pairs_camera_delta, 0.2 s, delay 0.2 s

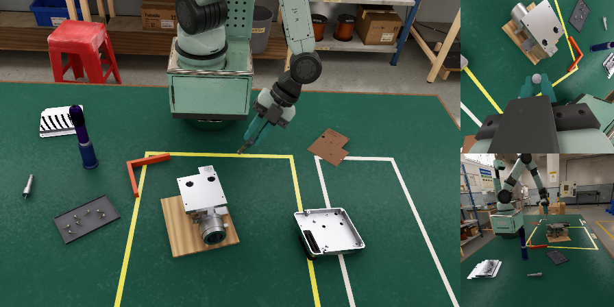R 58 -41 1001, -52 73 45, -85 -51 -15, 19. Camera 869, 5 -72 -70

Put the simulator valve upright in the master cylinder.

position x=-36 y=+10 z=-25 rotation rx=-9.8 ry=+22.6 rz=+16.8 grip=-8
